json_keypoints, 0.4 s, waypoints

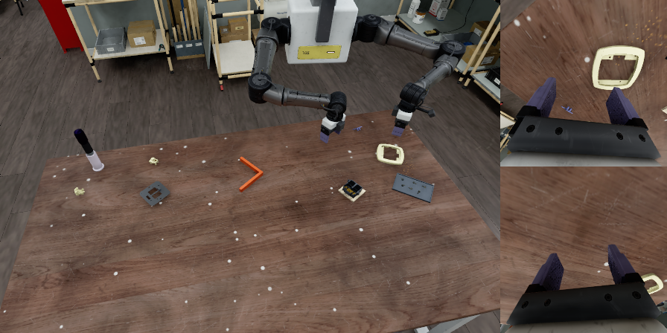R 505 8 835, 0 0 -100, -64 77 1, 74. L 494 307 863, 0 1 -100, 88 -47 0, 83. Base. Camera 1550 -346 1824, -66 -1 -75, 2 100 -2
{"right": {"points": [505.1, 7.8, 954.7, 534.8, -27.9, 834.4, 474.7, 44.5, 835.0]}, "left": {"points": [494.1, 306.8, 983.0, 540.1, 283.2, 863.0, 448.8, 331.6, 863.0]}, "base": [0.0, 0.0, 0.000]}

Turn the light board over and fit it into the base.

{"right": {"points": [505.0, 7.5, 954.7, 534.7, -28.2, 834.4, 474.6, 44.3, 834.9]}, "left": {"points": [428.5, 218.3, 963.0, 453.8, 185.5, 842.9, 403.1, 252.4, 843.2]}}
